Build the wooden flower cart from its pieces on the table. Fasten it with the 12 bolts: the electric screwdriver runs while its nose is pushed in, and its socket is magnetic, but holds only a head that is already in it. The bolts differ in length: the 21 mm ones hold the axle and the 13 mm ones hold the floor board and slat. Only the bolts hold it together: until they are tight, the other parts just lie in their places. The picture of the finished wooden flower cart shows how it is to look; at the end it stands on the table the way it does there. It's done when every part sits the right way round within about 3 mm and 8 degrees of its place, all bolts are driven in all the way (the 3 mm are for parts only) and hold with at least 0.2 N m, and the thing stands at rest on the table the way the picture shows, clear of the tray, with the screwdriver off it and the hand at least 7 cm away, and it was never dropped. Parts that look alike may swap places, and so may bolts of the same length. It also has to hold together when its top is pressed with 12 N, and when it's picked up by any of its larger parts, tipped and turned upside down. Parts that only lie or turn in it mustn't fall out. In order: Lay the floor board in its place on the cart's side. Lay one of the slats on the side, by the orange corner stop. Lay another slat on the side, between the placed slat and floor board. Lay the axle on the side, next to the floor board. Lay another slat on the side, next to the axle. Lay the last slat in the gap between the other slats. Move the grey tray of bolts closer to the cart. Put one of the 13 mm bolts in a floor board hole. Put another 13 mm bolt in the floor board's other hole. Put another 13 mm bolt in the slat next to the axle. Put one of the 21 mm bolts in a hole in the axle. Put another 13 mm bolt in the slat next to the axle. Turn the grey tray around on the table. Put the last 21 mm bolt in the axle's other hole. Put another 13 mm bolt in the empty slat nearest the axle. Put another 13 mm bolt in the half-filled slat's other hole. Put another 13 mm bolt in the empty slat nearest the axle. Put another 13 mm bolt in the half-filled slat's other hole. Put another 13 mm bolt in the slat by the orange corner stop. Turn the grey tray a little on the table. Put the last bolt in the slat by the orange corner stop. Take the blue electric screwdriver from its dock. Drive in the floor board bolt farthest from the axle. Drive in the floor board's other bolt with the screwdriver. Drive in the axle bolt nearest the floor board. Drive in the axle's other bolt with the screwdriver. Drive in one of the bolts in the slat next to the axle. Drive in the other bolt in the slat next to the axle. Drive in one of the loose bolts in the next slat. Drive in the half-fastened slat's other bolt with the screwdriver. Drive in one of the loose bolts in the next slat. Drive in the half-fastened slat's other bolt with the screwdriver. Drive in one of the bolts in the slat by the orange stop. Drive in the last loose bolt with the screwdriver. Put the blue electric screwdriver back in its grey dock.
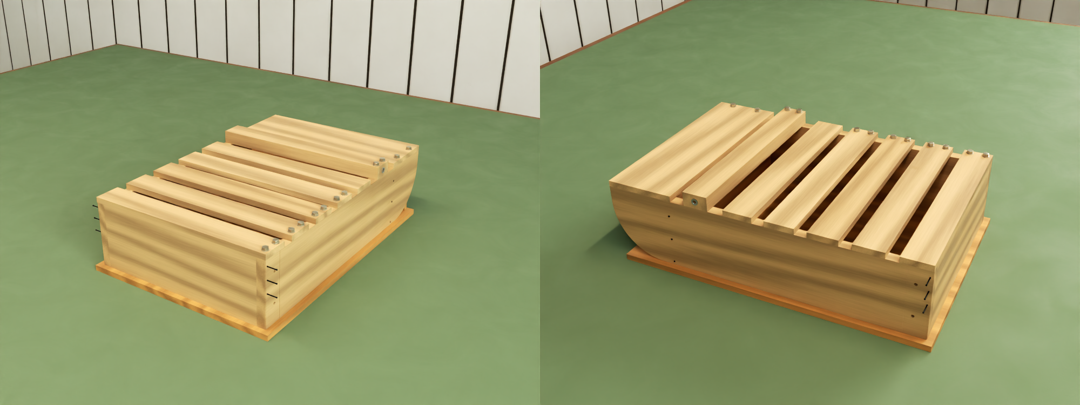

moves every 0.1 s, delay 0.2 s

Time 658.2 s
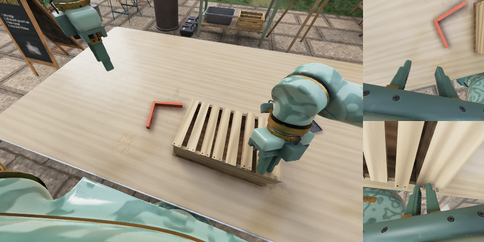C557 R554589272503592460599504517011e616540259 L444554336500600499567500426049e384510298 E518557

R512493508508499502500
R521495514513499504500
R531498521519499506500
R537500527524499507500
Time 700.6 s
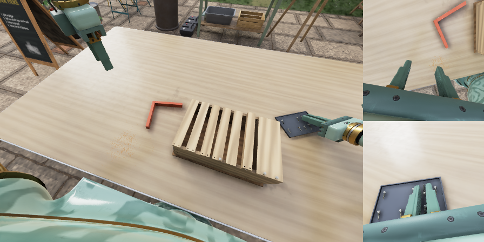C557 R624609329475554580596500529011e630554217 L444554336500600499567500426049e384510297 E518557

hold
R500499500500499500496
hold
R500499499500500500497
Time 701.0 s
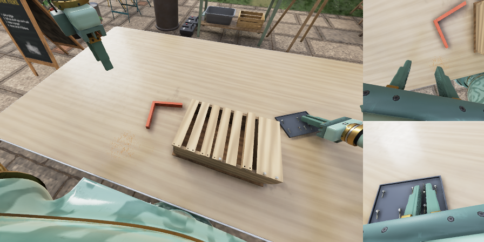C557 R624609329475554580596500530009e630554217 L444554336500600499567500426049e384510297 E518557

hold
hold
R500500500
hold
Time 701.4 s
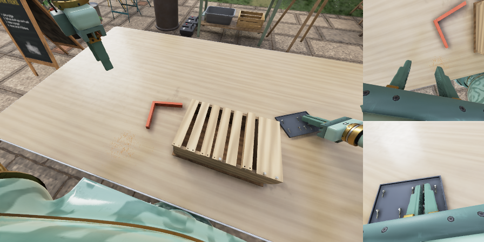C557 R624609328475554580595500530006e630554217 L444554336500600499567500426049e384510297 E518557

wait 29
R499499500
R499496500
R499493499
R496489497498500499500
R492485494496500498500
R485481491493500498500
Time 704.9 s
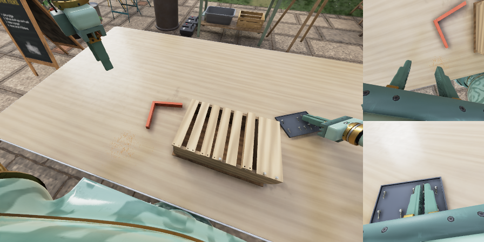C557 R624608328475555580595500530006e631552216 L444554336500600499567500426049e384510297 E518557

R477479486489499497500
R469480482484499495500
R463481478481499494500
R460483475480500493500
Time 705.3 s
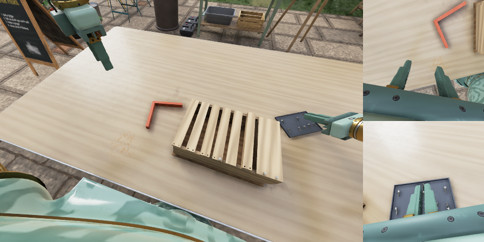C557 R616600324477566572595500530006e632543214 L444554336500600499567500426049e384510297 E518557

R459484472480500493500e500485512
R459484471479499494500
R460485471479499494500
R460486470478499493500
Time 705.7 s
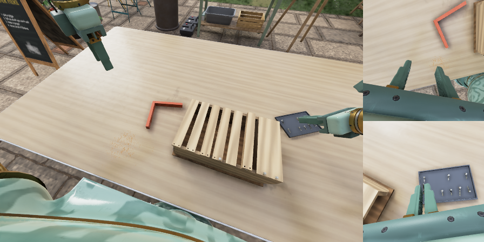C557 R599592313485585551595499530006e632537218 L444554336500600499567500426049e384509297 E518557

R459486470478498493500
R458486471478498494500
R458487472478499494500
R457488472477499494500
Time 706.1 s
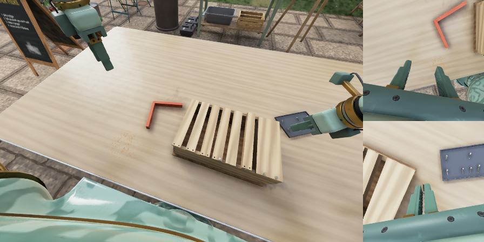C557 R583587301494597523595498532006e630531233 L444554336500600499567500426049e384510297 E518557

R456488472477498494500
R455490470477498494500
R456492468477499494500
R458494469478499494500
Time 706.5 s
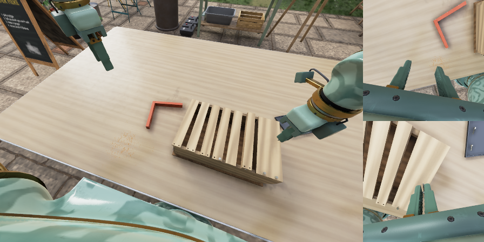C557 R565582289503600492594499533006e620525253 L444554336500600499567500426049e384510297 E518557

R462496472480499495500
R470501478484499497500
R478505485488499498500
R487509492493500499500
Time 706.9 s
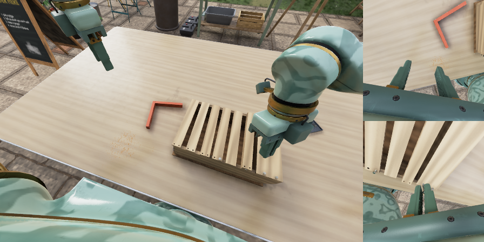C557 R549580277513592464594500534006e607525269 L444554336500600499567500426049e384510297 E518557

R494511497
R498509499
R500506499
hold
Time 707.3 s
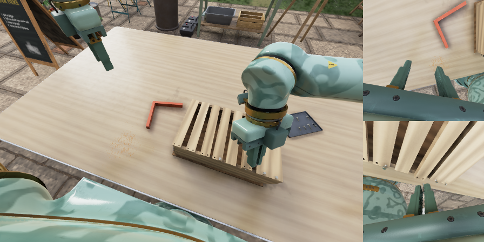C557 R544584274514589456594502534006e603528272 L444554336500600499567500426049e384510297 E518557

hold
hold
hold
hold
hold
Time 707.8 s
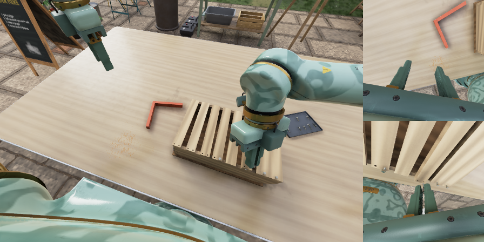C557 R544585274514589456594502534006e603529272 L444554336500600499567500426049e384510297 E518557

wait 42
R500501500
R501502501
R501502501
R500502500
hold
R500501498
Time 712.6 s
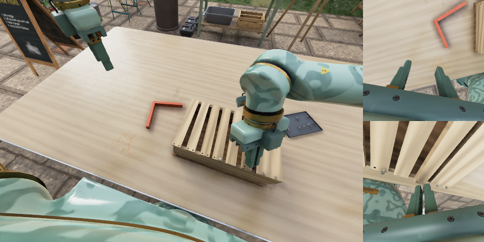C557 R544586275514589456594502534006e604529272 L444554336500600499567500426049e384510297 E518557

R500500498
R500500498
hold
R501499498
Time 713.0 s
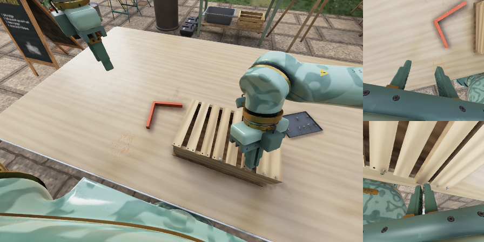C557 R544587274514589456594502534006e604530272 L444554336500600499567500426049e384510297 E518557

R501499499
hold
R499500500
hold
R499501500
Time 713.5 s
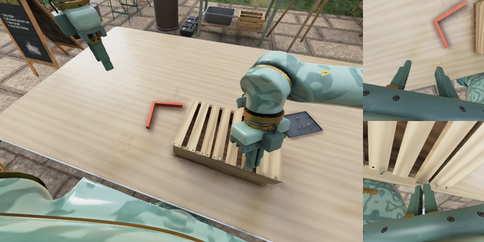C557 R544586274514589456594502534006e604530272 L444554336500600499567500426049e384510297 E518557

R500502499
hold
hold
hold
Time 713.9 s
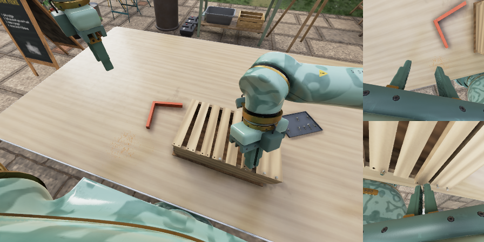C557 R544587274514589456594502534006e604530272 L444554336500600499567500426049e384510297 E518557

hold
hold
hold
hold
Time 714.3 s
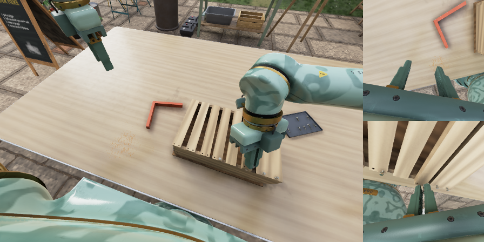C557 R544587274514589456594502534006e604530272 L444554336500600499567500426049e384510297 E518557

hold
hold
hold
hold
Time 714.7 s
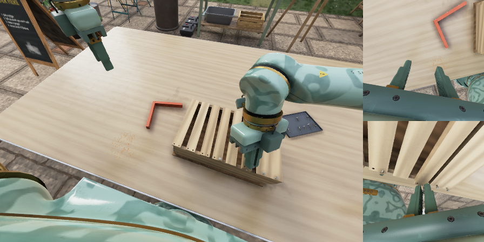C557 R544587274514589456594502534006e604530272 L444554336500600499567500426049e384510297 E518557

hold
hold
hold
hold
